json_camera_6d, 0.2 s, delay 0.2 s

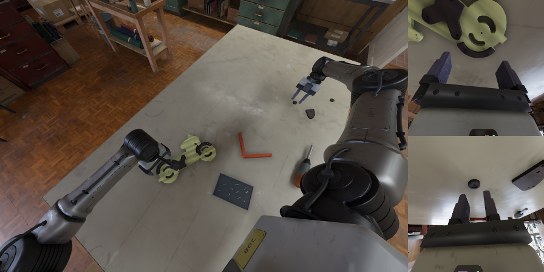R 519 -205 762, -30 69 66, 72 61 -33, 31. L -189 107 568, 0 47 88, -60 71 -38, 91. Base. Head -45 62. Camera 616, 0 -47 -88
{"right": {"position": [0.519, -0.205, 0.762], "rotation": [0.630, -0.375, 0.680, 0.718, 0.615, -0.327], "gripper": 0.031}, "left": {"position": [-0.189, 0.107, 0.568], "rotation": [0.800, 0.532, -0.277, -0.600, 0.706, -0.376], "gripper": 0.091}, "base": [0.000, 0.000, 0.000], "head": [-0.785, 1.082]}

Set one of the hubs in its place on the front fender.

{"right": {"position": [0.519, -0.202, 0.770], "rotation": [0.631, -0.380, 0.676, 0.717, 0.618, -0.322], "gripper": 0.031}, "left": {"position": [-0.189, 0.107, 0.568], "rotation": [0.800, 0.533, -0.277, -0.600, 0.705, -0.377], "gripper": 0.091}, "base": [0.000, 0.000, 0.000], "head": [-0.783, 1.082]}
